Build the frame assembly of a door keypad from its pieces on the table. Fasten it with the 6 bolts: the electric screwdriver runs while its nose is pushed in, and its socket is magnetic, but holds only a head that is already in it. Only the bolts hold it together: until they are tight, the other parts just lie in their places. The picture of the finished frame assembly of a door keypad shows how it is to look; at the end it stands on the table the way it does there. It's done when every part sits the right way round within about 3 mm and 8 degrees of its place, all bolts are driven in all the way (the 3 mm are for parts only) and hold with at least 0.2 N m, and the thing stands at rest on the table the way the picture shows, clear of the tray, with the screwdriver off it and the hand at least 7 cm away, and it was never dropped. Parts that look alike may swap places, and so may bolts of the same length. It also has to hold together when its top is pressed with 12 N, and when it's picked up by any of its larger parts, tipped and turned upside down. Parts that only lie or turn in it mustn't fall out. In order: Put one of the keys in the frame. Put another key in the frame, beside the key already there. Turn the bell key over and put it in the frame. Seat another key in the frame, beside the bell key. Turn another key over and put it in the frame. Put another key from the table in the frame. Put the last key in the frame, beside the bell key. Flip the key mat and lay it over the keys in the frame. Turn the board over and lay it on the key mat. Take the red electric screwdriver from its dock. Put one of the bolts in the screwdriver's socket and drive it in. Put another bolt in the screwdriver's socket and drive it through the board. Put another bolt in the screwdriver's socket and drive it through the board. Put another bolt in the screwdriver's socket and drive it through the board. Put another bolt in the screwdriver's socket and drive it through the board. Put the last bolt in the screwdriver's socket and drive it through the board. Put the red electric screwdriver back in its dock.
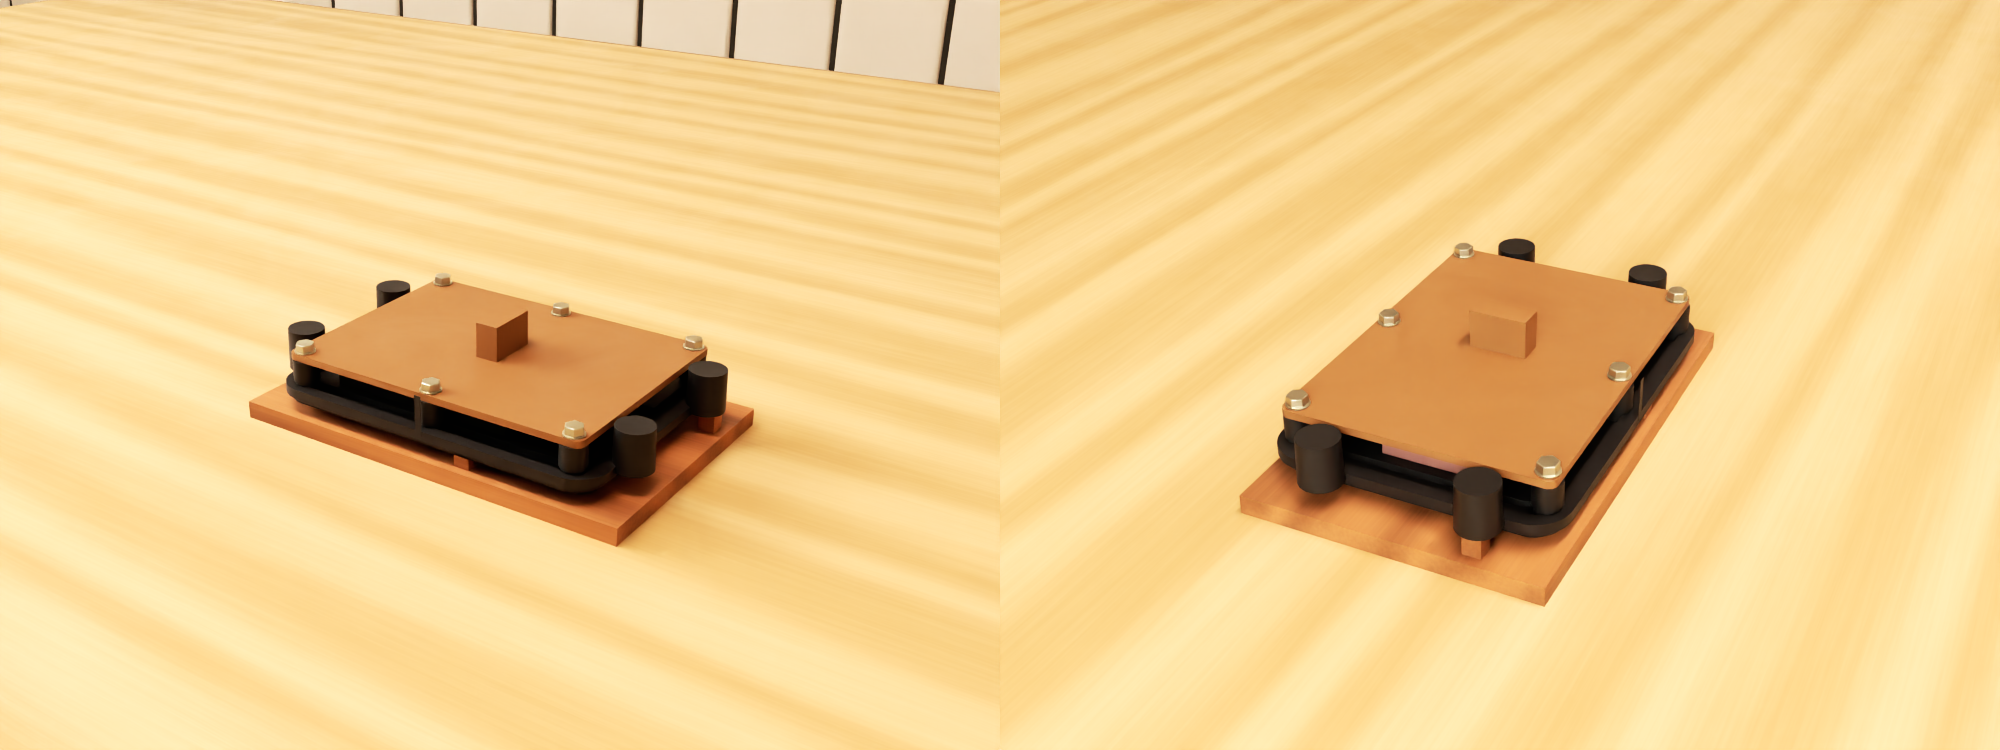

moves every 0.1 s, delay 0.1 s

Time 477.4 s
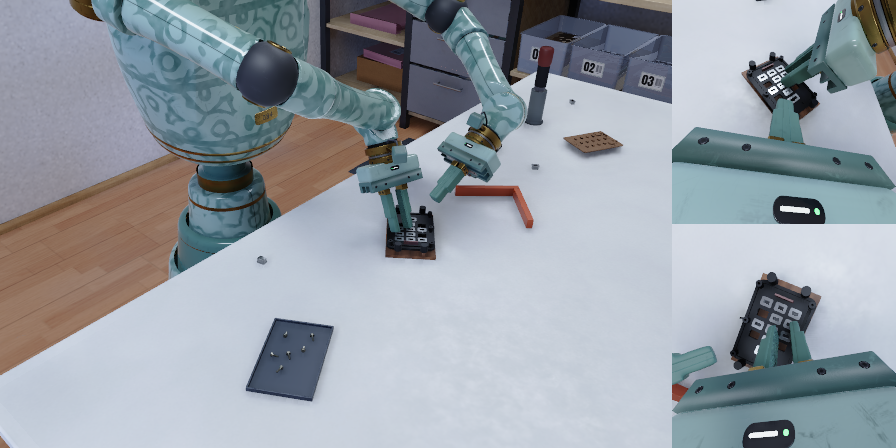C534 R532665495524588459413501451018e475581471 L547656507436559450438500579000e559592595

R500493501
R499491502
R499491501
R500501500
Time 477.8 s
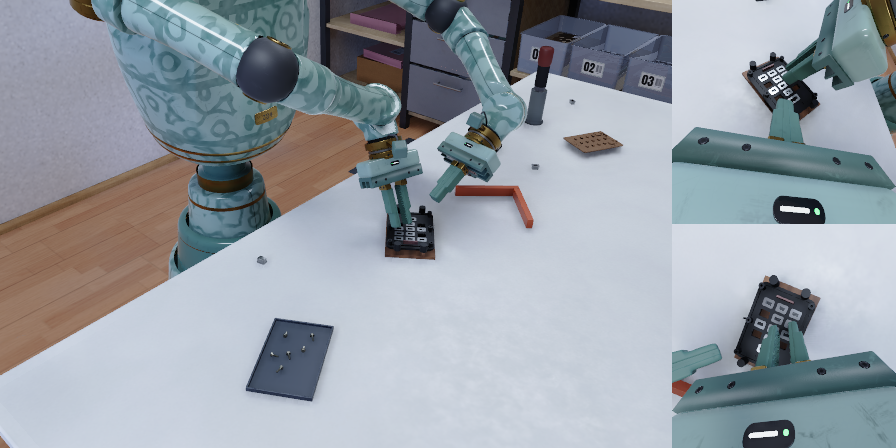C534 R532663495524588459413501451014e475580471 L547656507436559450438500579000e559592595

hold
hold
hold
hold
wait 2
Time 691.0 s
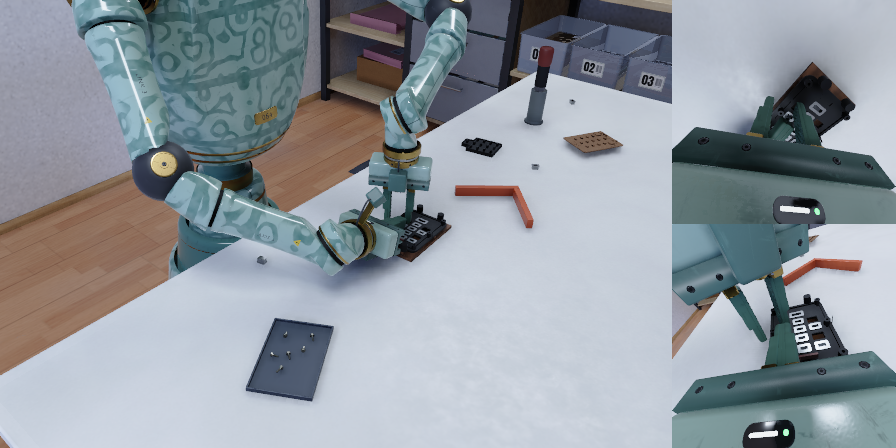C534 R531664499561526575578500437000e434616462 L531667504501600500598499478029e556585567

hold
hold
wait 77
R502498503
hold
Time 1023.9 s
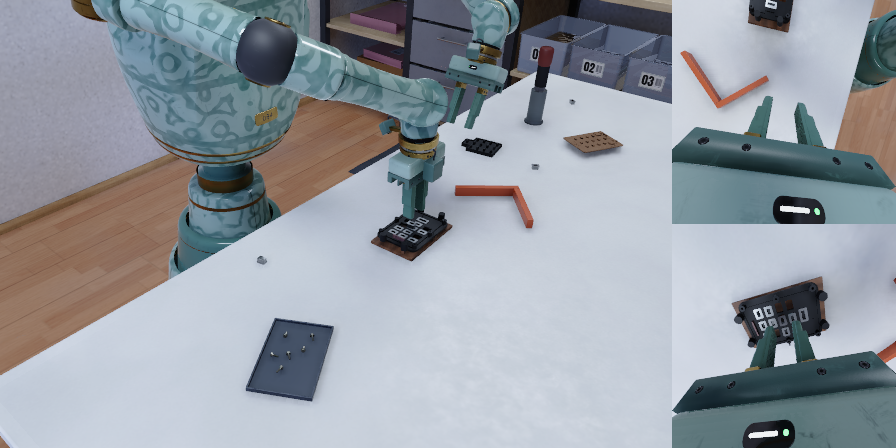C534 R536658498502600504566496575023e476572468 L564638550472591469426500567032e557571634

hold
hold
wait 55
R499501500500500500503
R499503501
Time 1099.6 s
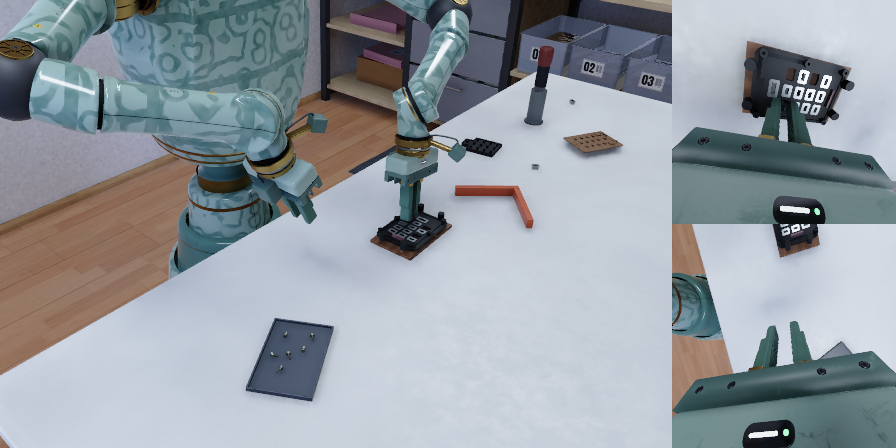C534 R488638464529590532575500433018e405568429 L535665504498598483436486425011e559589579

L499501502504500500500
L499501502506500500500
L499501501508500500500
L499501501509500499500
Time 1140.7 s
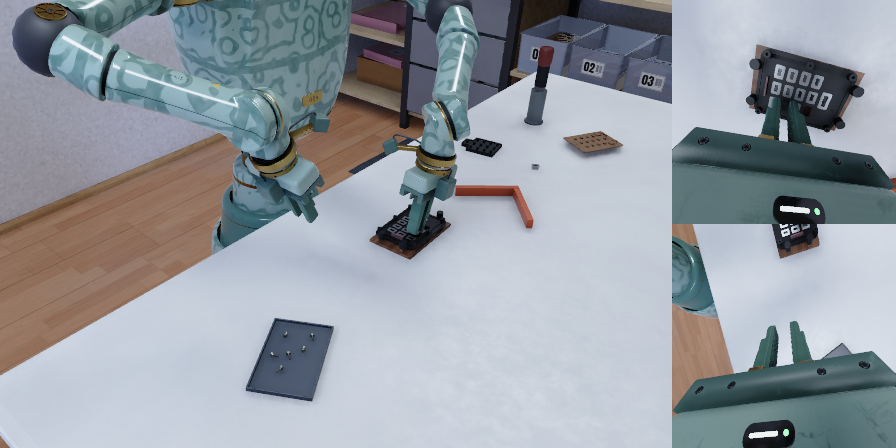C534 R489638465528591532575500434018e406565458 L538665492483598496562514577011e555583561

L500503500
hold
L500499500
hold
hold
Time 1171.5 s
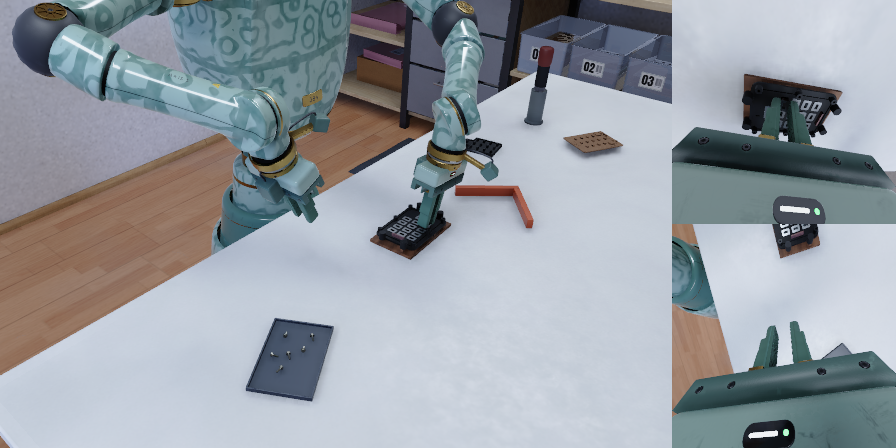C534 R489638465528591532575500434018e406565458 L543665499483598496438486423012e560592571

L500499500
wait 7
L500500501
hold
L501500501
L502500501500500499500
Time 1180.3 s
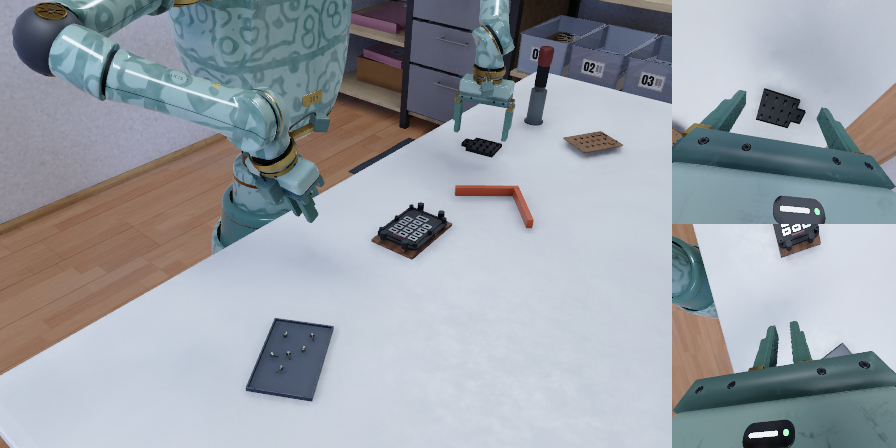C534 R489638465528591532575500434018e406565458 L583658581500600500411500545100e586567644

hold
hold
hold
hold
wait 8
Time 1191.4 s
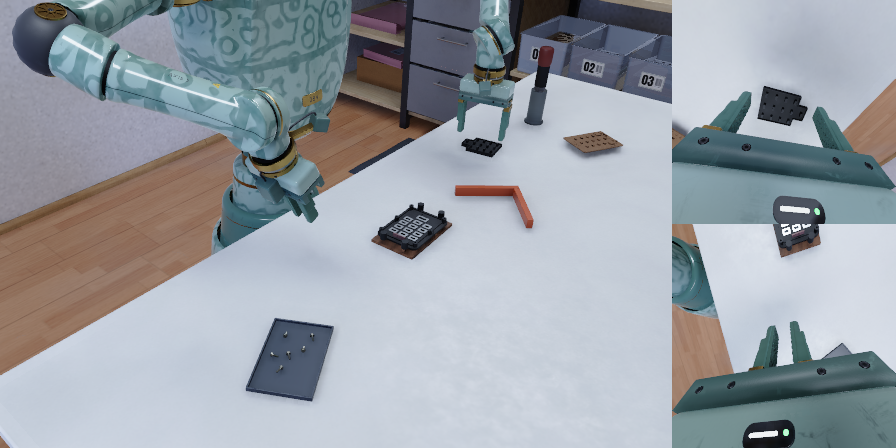C534 R489638465528591532575500434018e406565458 L584659582500600500415500552087e586567645

L500503506500531500500
L500504507500534500500
L500503507500535500500
L500503507500535500500
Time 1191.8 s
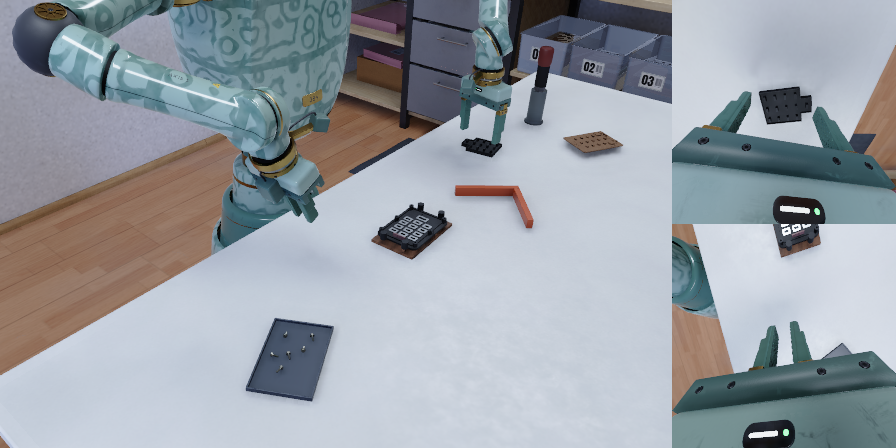C534 R489638465528591532575500434018e406565458 L584660584500600500440500580087e586566646

L500504507500535500500
L500504508501535500500
L500503508501535499500
L500503507500534499500
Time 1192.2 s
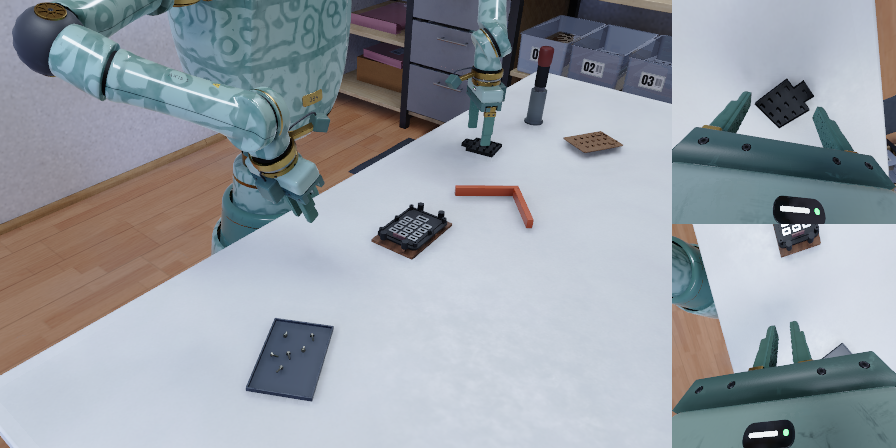C534 R489638465528591532575500434018e406565458 L584662588500600500495500600087e586565647

L500504506500533500500e498503506
L500506506500529500500
L500509505500522500500
L500511503500515500500
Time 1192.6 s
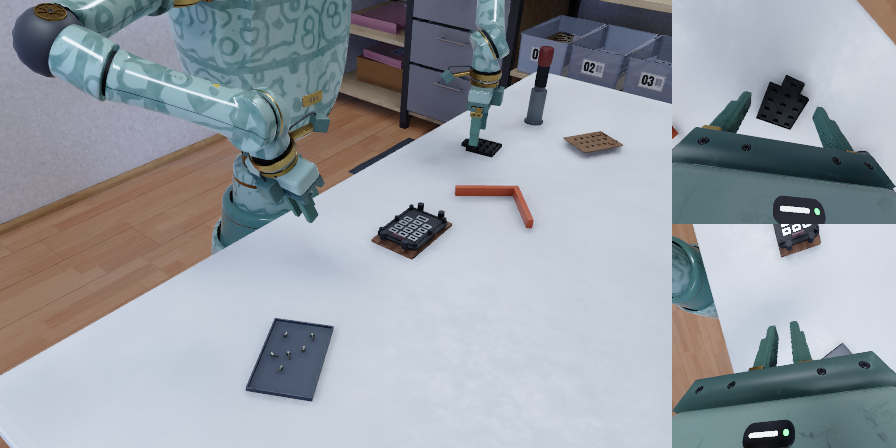C534 R489638465528591532575500434018e406565458 L584664590501600500542500591087e585566649

L499512501
L499511501500502500500
L500508500
L500504500
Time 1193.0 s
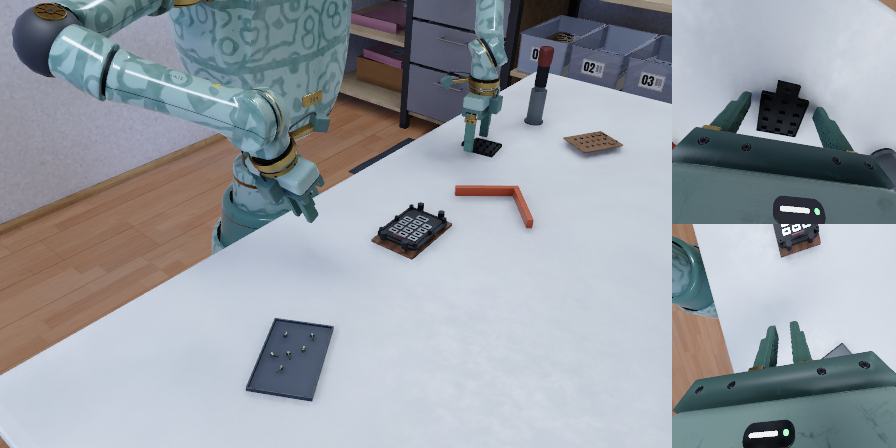C534 R489638465528591532575500434018e406565458 L584669591501600500554500584087e585567647

L500501500500500500500
hold
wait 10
L500500501500500500468
hold
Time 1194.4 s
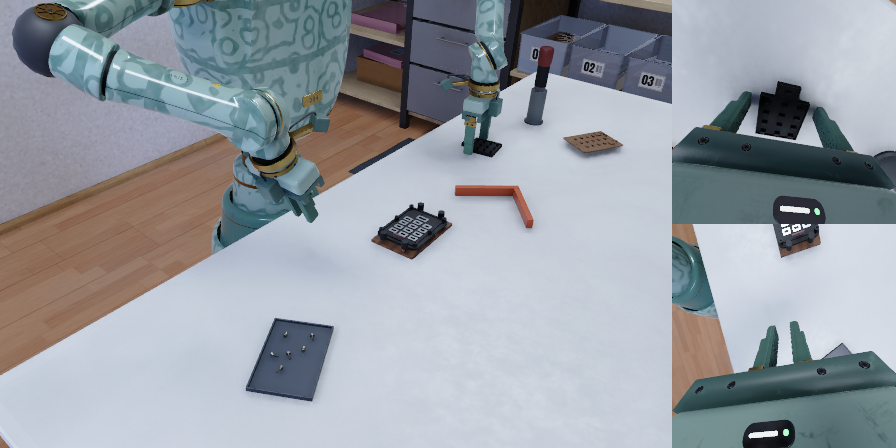C534 R489638465528591532575500434018e406565458 L585670591501600500554500584087e586568646

hold
hold
R500500500500500500540
R502499503502500498540 L500497500
R506499507504500496540 L500492500
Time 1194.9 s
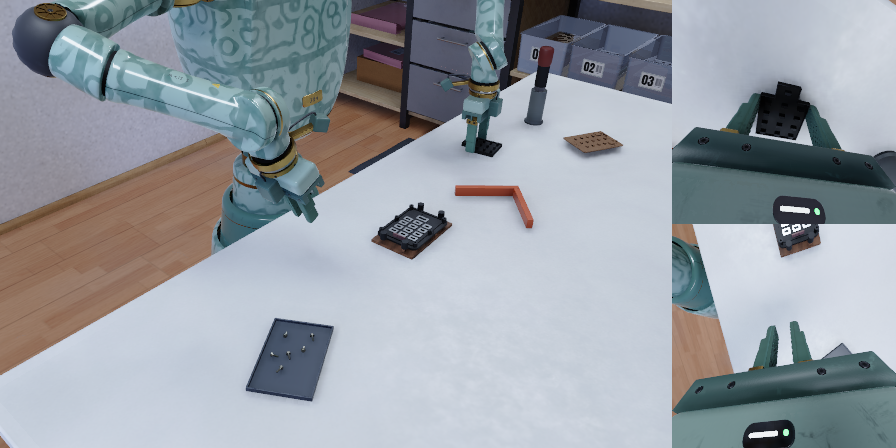C534 R489638465528591532575500434018e406565458 L585670591501600500554500584064e586568646

R513499512509500492533 L499484500
R521500519514500488500 L499477500
R528500526519500483500 L498472497499499501500
R533500532522500480500 L496467494498497502500
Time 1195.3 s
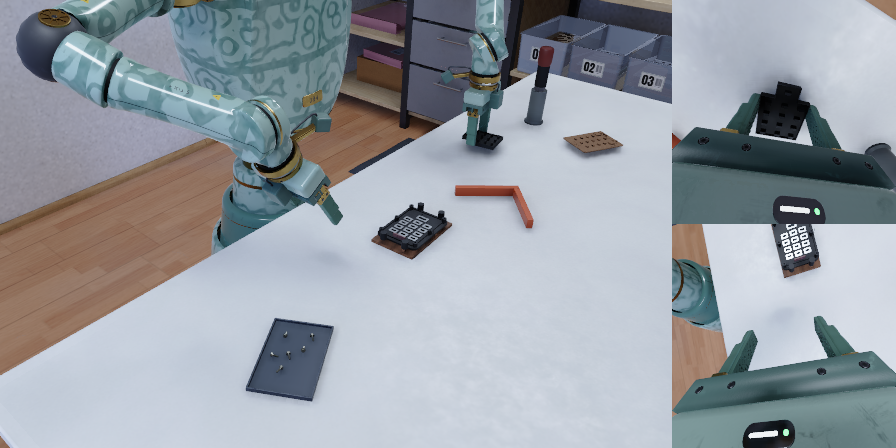C534 R493638469535584540575500434080e407567458 L585665591501600499554500584064e585565649

R536499533524500478500 L492469487495494505500
R538498533525501477500 L488475479492489509500
R538498534525501477500 L483481470489484514500
R536499534525501478500 L478486462486481518500
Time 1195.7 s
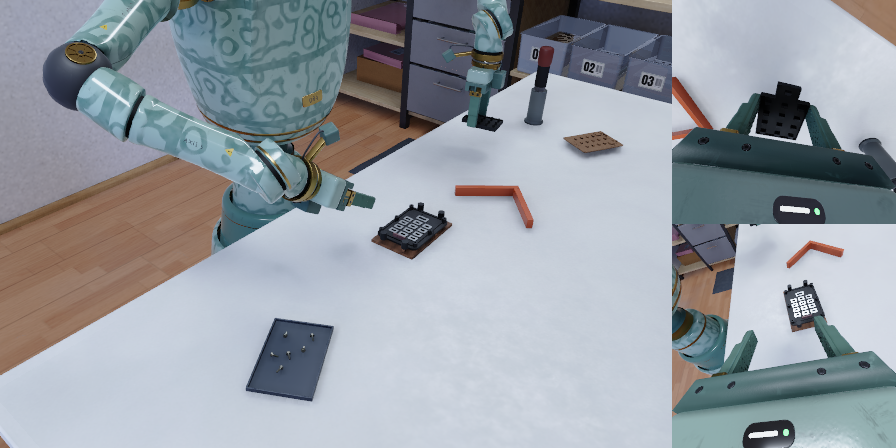C534 R509638483557549566575500434080e413580458 L581651586494600492545510589064e583562653

R534499533522501481500 L475488458485480521500
R531500531518501484500e528539518 L475488457486479522500
R526500527512501488500 L475487458487480524500
R519500522507500493500 L475487459488481525500
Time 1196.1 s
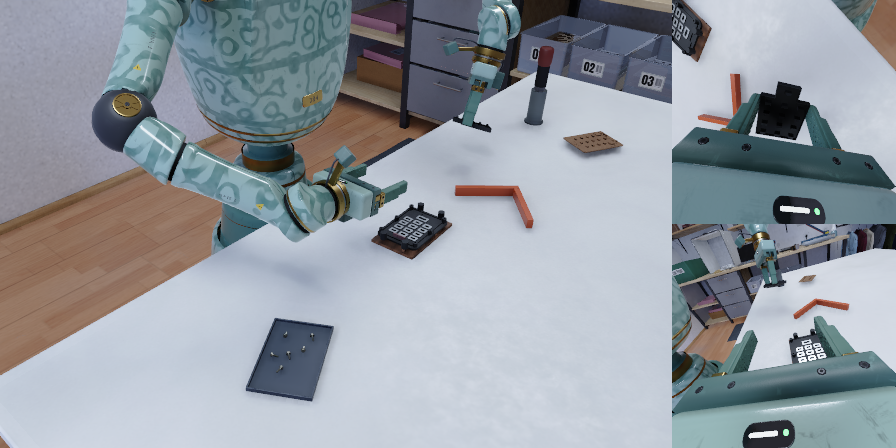C534 R523638497566509575575501434080e424598465 L571646569472591469512535593064e584565651

R512499515504500497500 L476488459489482527500
R507498509 L476487458490482528500
R503499505 L474487458492484529500
L473487458493486530500
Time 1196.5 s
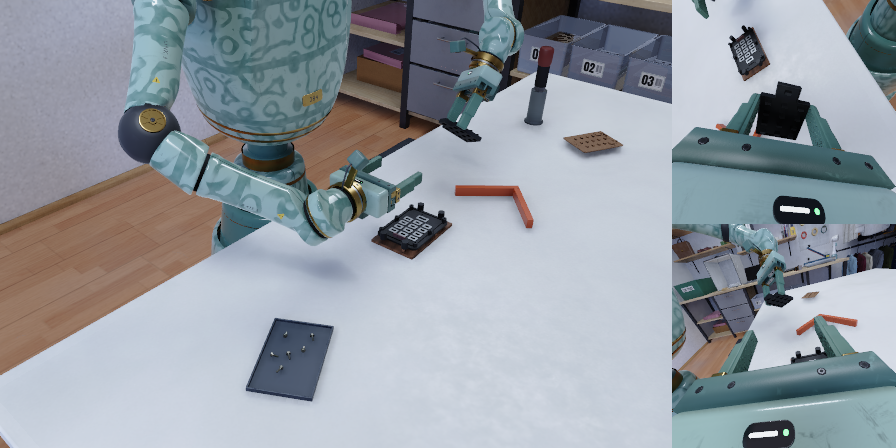C534 R529638503566500575575500434080e430604468 L562641554454573449476545586064e585572646

L474488458493488531500
R500500500 L476488457493489532500
L475488457494491532500
L474489457495493532500
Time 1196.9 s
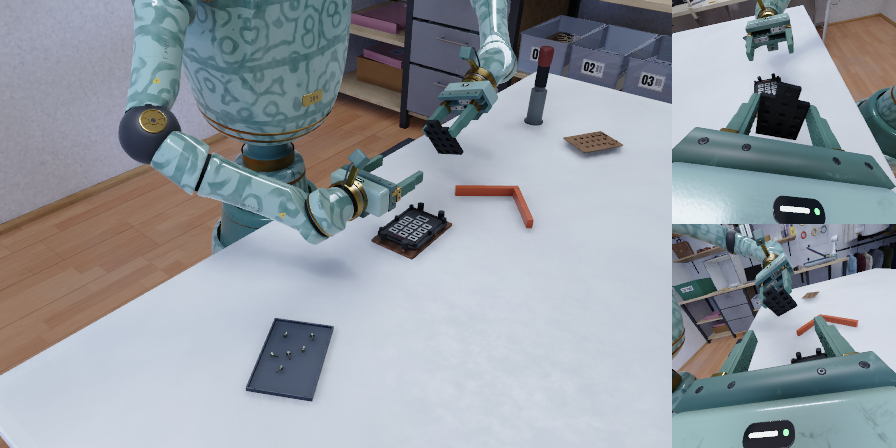C534 R530638504566500575575501434080e430604468 L550635533438539432439531573064e583586637

L474491460496495529500e484537469
L475493463497496524500
L479495469498498516500
L483498476499499510500
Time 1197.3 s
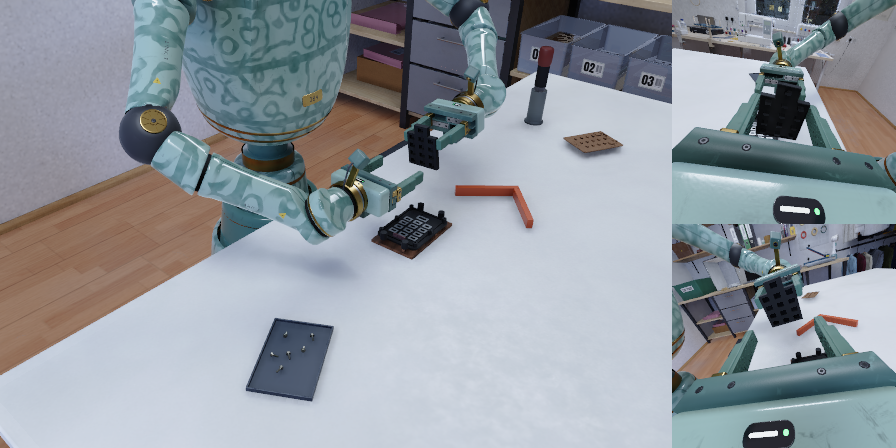C534 R530638504566500575575500434080e430604468 L541631518433510426427509568064e577601625

L487500485
L491500491
L495499496
hold
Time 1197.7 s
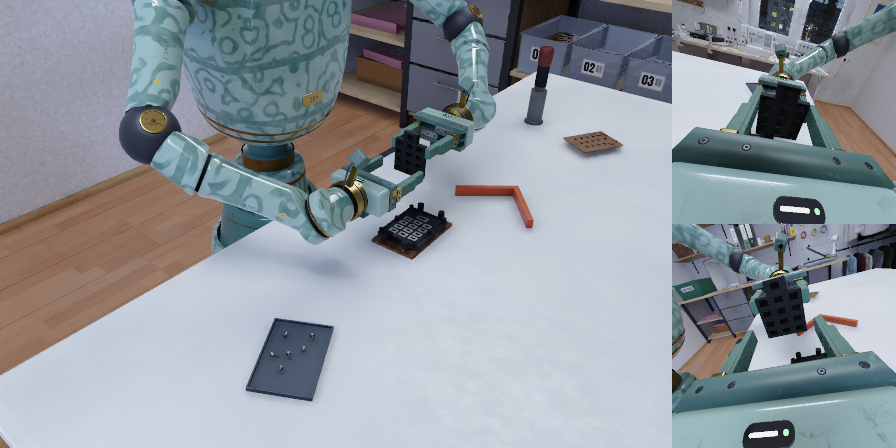C534 R530638504566500575575500434080e430604468 L534630509433501425425500567064e573606618

hold
hold
L500500500
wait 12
R500499501
R501499502
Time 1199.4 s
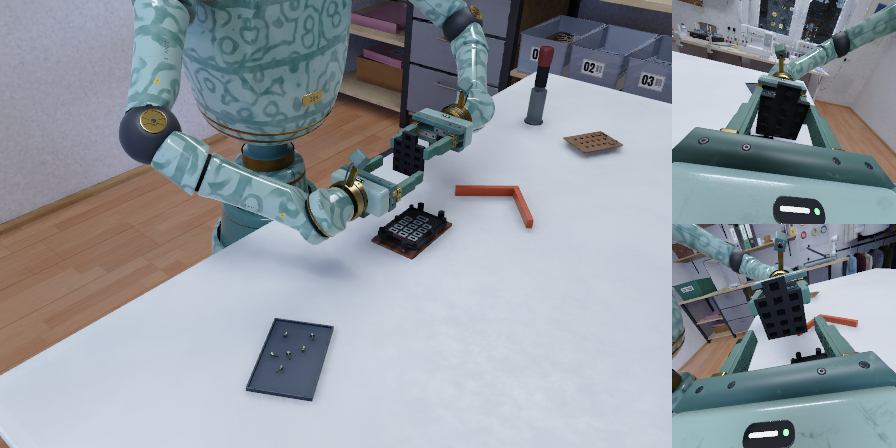C534 R530638504566500575575500434080e430604468 L533630508433501425425501567064e573606618

R503499504
R505499506
R507499508500500499500
R507499508
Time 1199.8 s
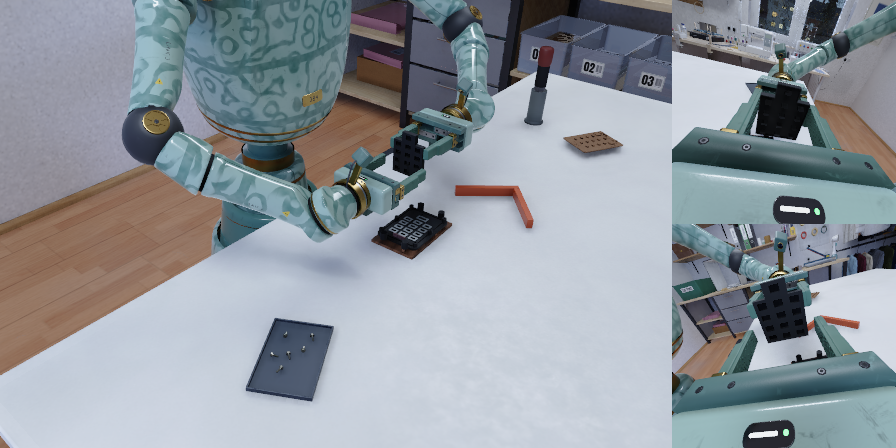C534 R531637505566500575575500434080e431604469 L533630508433501425425501567064e573606618

R506499507
R503499505
R501500502
R500500501
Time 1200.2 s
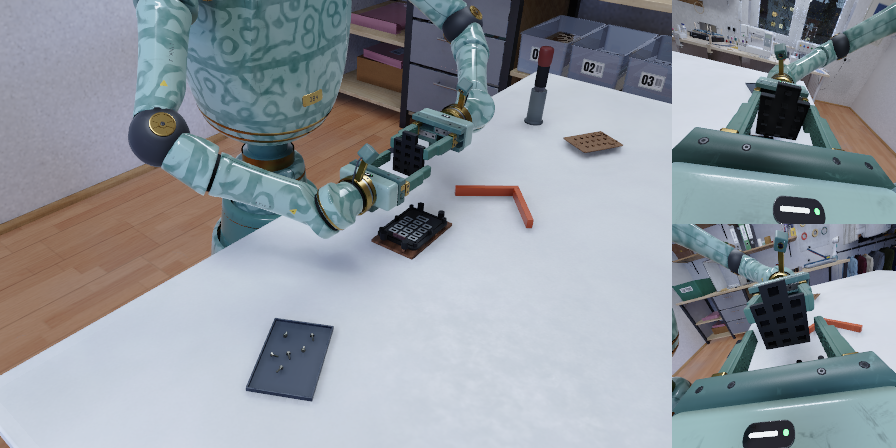C534 R534637508566499575575500434080e433606469 L533630508433501425425501567064e573606618

hold
hold
R500500500500501500474
hold
R500499500500500500500
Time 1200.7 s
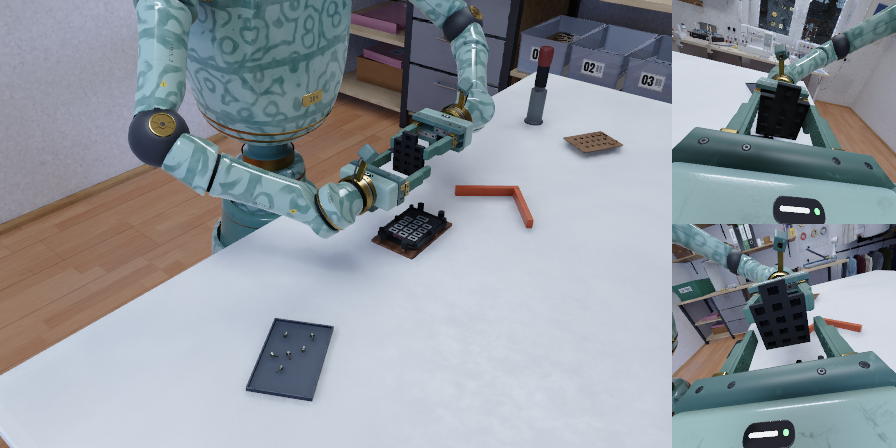C534 R534637508567499574574500433065e433606470 L533630508433501425425501567064e573606618

hold
hold
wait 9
L499500501500500500514
L499500501500500500513
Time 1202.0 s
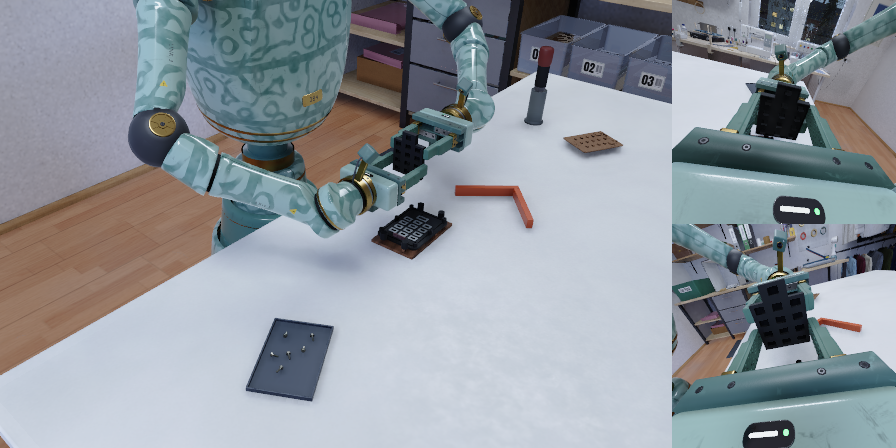C534 R534637508567499575575500433063e433606470 L533630508434501425425501566064e573606618

hold
hold
R499500500 L501499501
L504499505
R498500499 L508500510
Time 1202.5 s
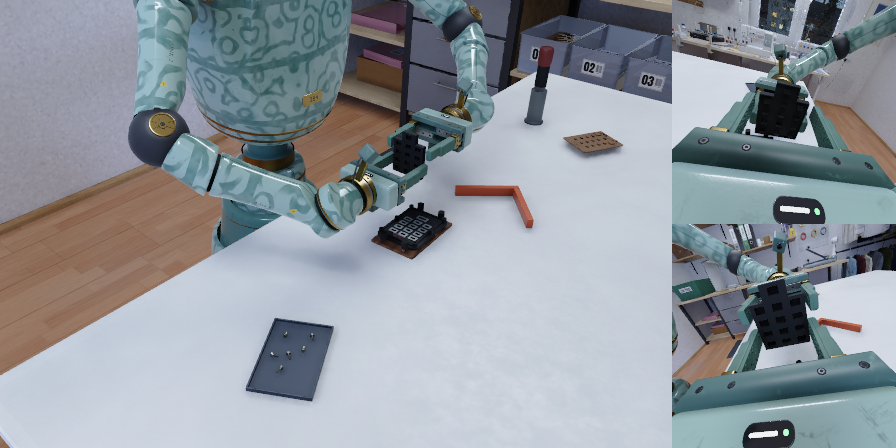C534 R534637508567499575575500433063e433606470 L533630509434501425425500566077e573606618

R497499498 L515500518501500499500
R496499497 L522500525504500497500
R496499496499500501500 L525502530508500493500
R497501495497500502500 L525504533513501489500
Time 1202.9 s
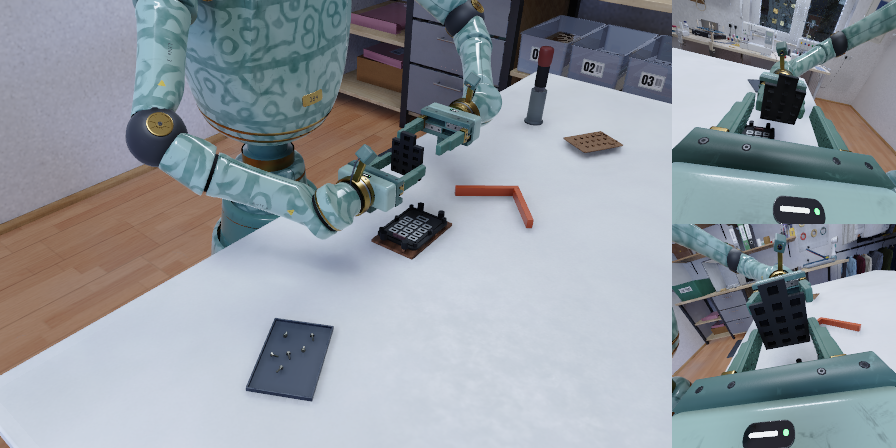C534 R533637507567499575575500433063e432605469 L540631516434504425425500566077e576603624

R497503495493500505500 L524506534518501484500
R498506495488500510500 L523508533522501480500e523441515
R500508495482499515500 L522508533525500478500
R501510495478499519500e512458476 L522508533526500478500
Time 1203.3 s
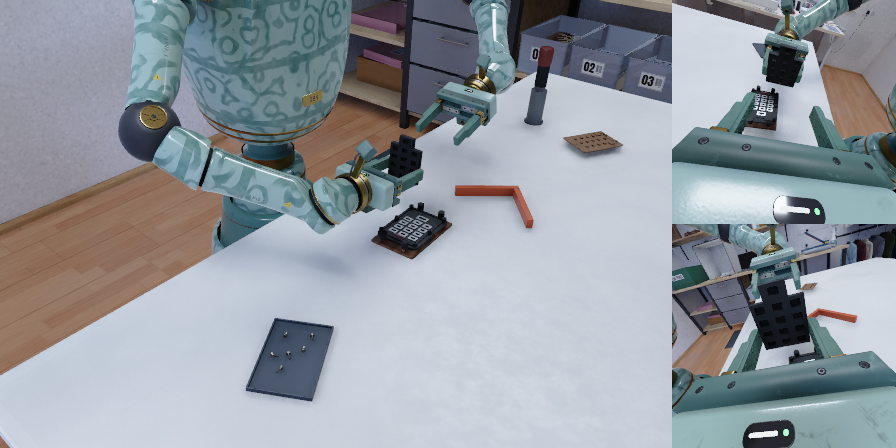C534 R532639505566512574575499433063e430601466 L550633530438536431426501567077e585584634

R501511495475500521500 L522508533526500478500
R502511494474500522500 L522507533525500478500
R502511494474499522500 L519505529523501480500e503458488
R501511494473499523500 L516505524519501483500e501475490
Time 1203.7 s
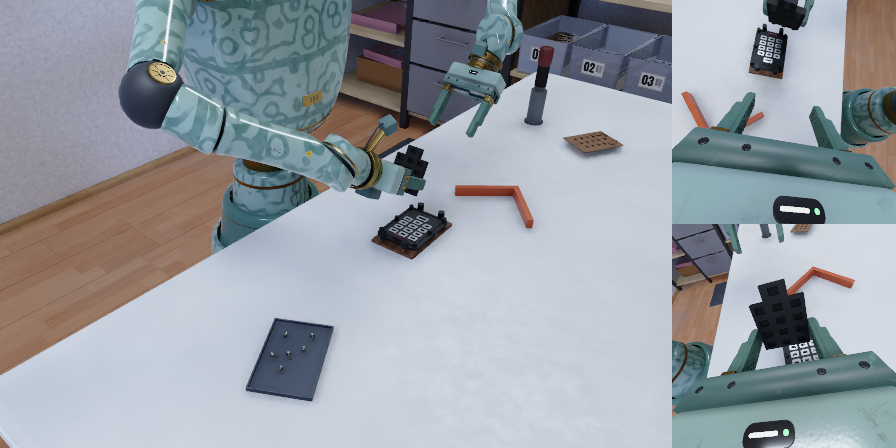C534 R533643504556554563575498434063e439581457 L559636544456575450425500566077e589559633

R501512493473499523500 L512504517514500488500
R501511492473500523500e566443525 L508502511509500493500e500493495
R501512493473500524500e559465531
R501512494474500522500e551485531 L501500501501500498500
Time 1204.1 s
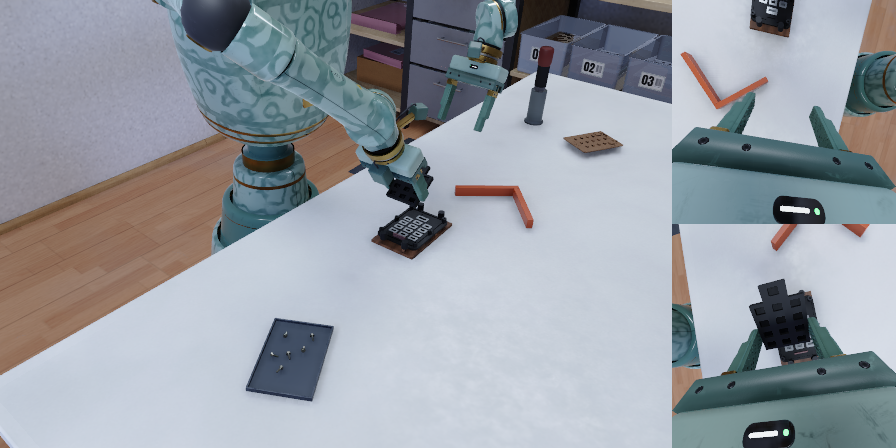C534 R533648501532588536577498436063e464554460 L564638551471590468425499566077e590552631

R501515494477499519500e541501527
R502516494483499515500e530512522
R502516495489500510500e518518514
R500515495494500505500e508519506
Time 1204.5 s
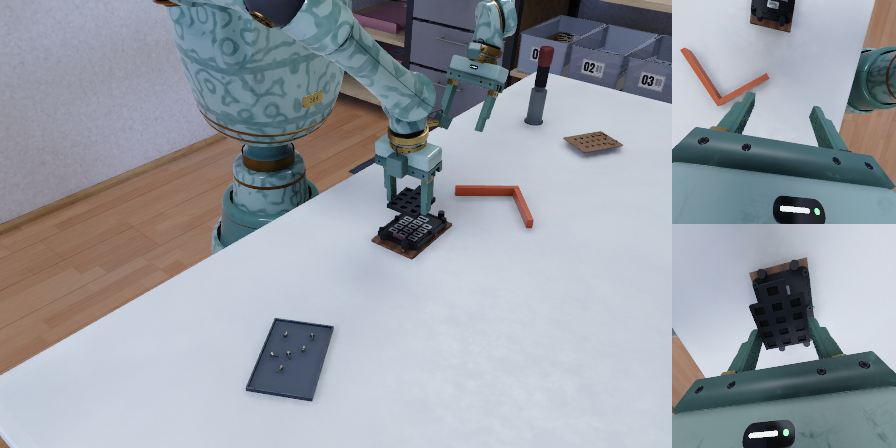C534 R534655498505600506578499438063e482553471 L565638551472591469425500566077e590552631

R499513496
R500508498e498511499
hold
hold
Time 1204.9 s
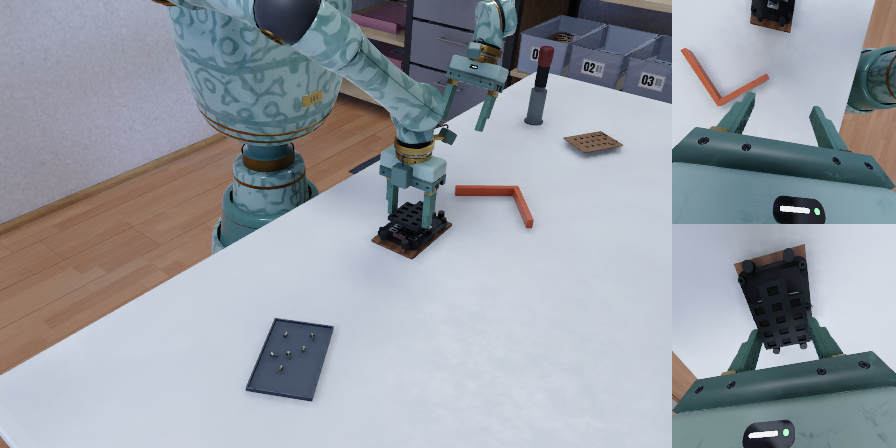C534 R535660496501600500578499438063e483559473 L565638551472591469425500566077e590552631

hold
hold
hold
hold
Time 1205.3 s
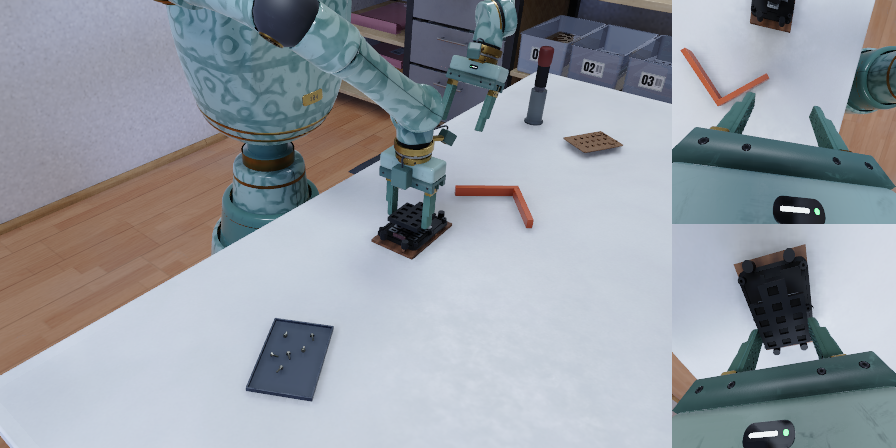C534 R535660496501600500578499438063e483559473 L565638551472591469425500566077e589552630

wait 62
R500500500500500499500e496504496
R500501499501500497500
R499502499502501495500e488508490
R500502500502500494500
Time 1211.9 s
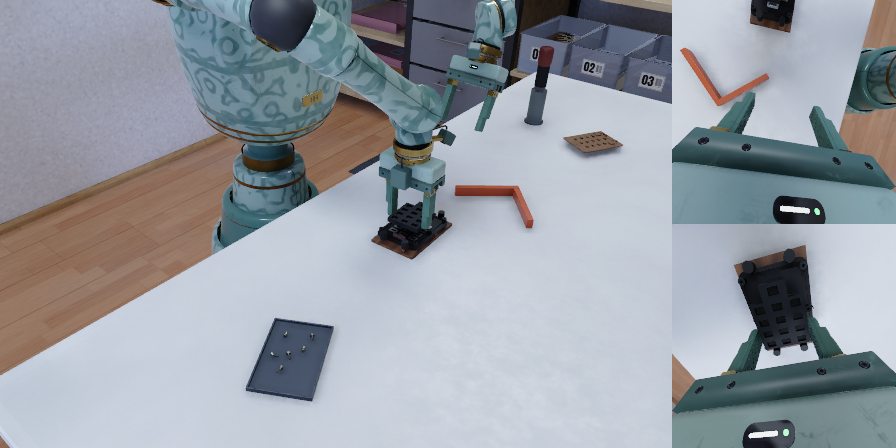C534 R535661496503600501578498438063e482561471 L565638551472591469425500566077e590552631

R499503500502500494500
R499503500502500494500
R500503500
R500503499501500498500 L499500500
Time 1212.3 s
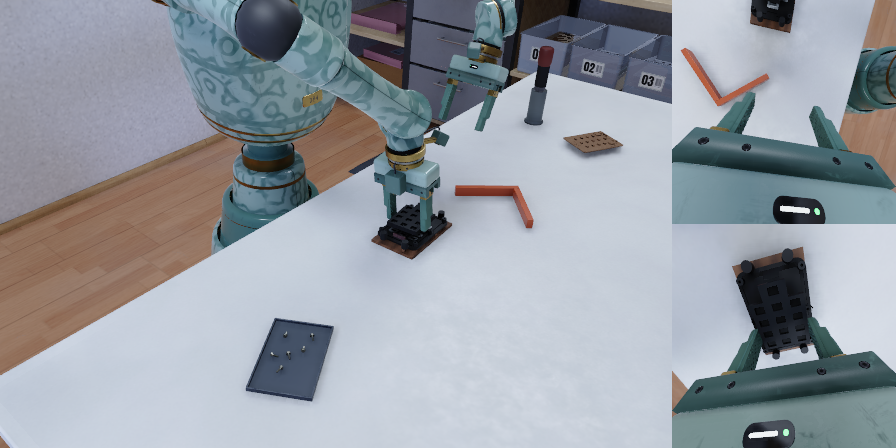C534 R534662496510599503578494437063e477563468 L565638551472591469425500566077e590552631

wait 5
R499500500
hold
hold
R500501501
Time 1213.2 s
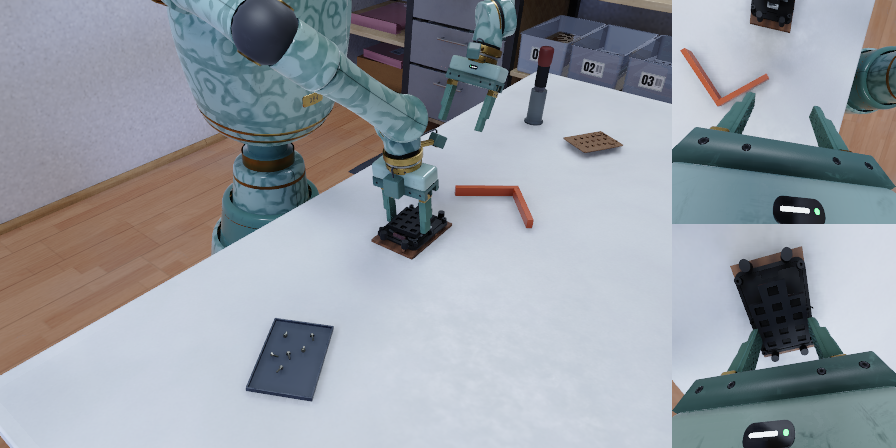C534 R534663495513599505577493437063e476564467 L565638551472591469425500566077e590552630

hold
R500501500
R499501500
R498501500
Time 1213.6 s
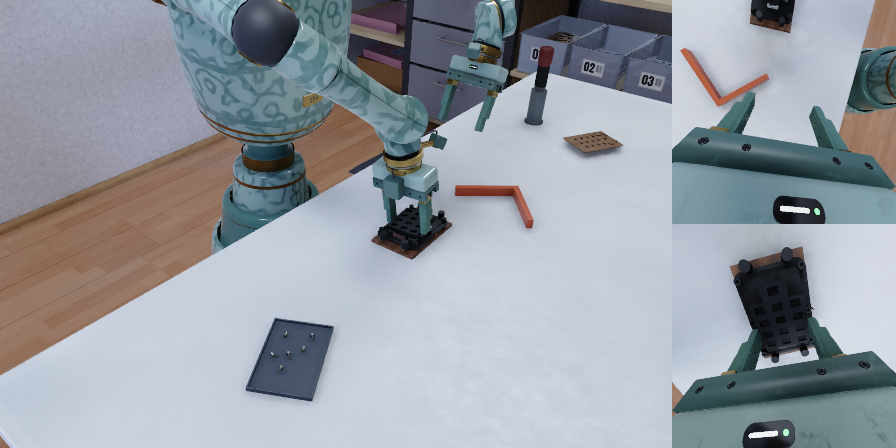C534 R535663495513599505578493437063e476565467 L565638551472591469425500566077e590552630

R497501500
R496501500
R497501500499500501500
R498501500499500502500
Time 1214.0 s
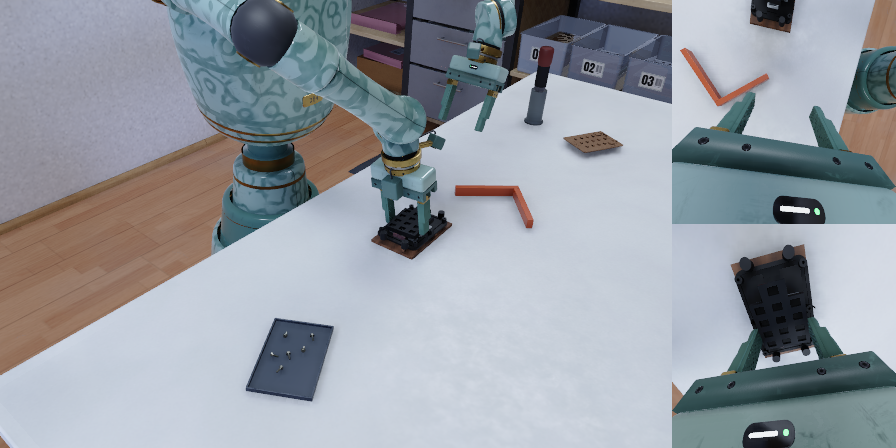C534 R534664495514599505577492437063e476565467 L565638551472591469425500566077e590552630

R499501500
R500501500499500502500
R501501500499500503500
R502500500499500503500
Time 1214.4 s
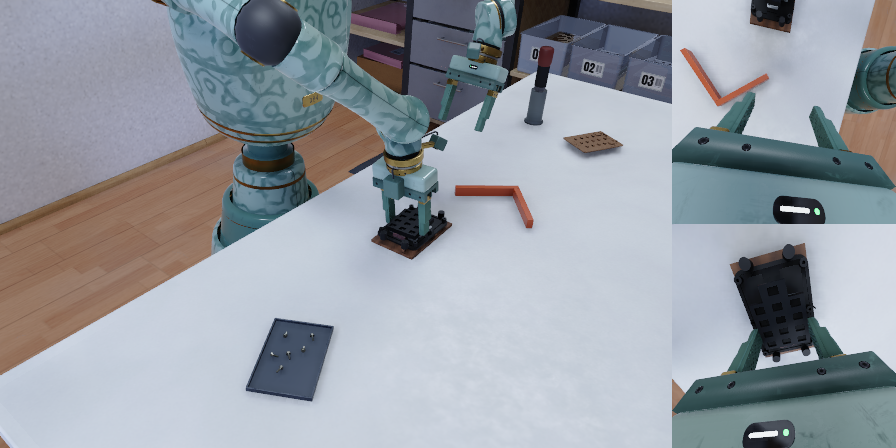C534 R534664495510599504578494437063e477565468 L564638551472591469425500566077e590552630

R501500500499500502500
R500500500499500502500
R499500500499500502500
R498500500499500502500
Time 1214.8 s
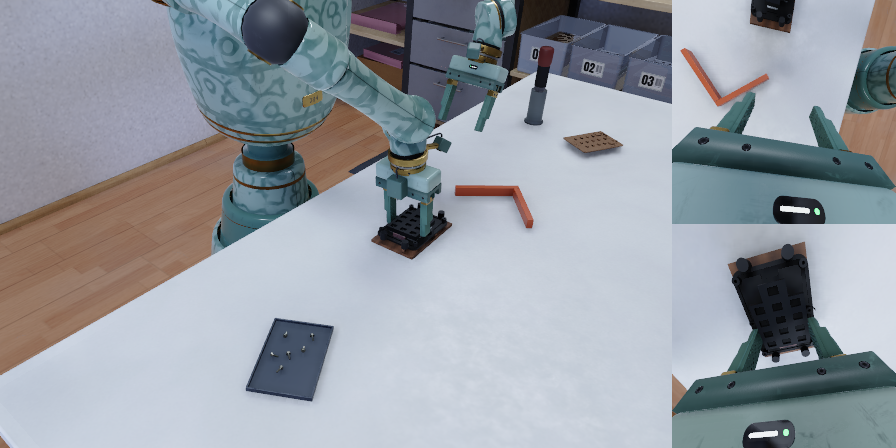C534 R534664495506600502578496437063e479565470 L564638551472591469425500566077e590552630

hold
R499501500500500502500
R501501500
R501502500499500502500
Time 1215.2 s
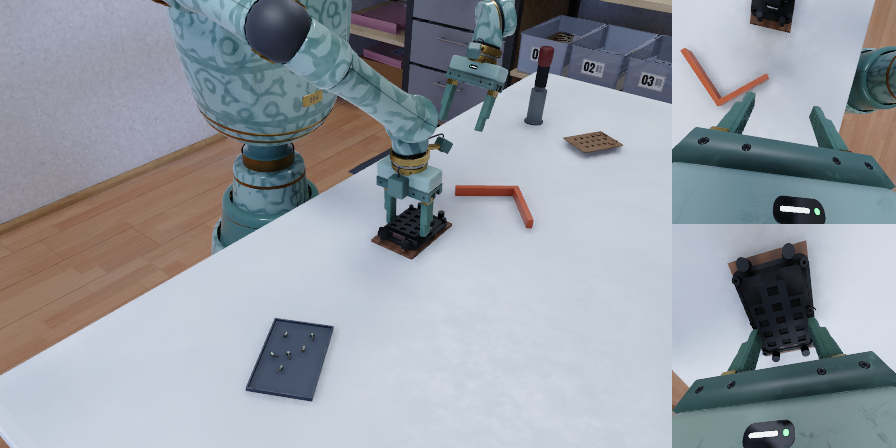C534 R534664495504600502578498437063e480565470 L564638551472591469425500566077e590552631

R501502500
R500501500500500502500
hold
R499500500
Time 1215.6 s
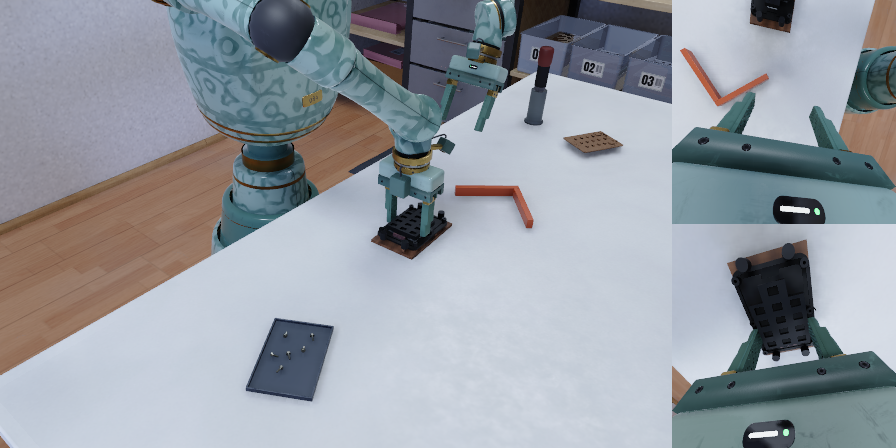C534 R534664495502600501578499437063e482565471 L564638551472591469425500566077e590552630

hold
hold
R500500500
hold
hold
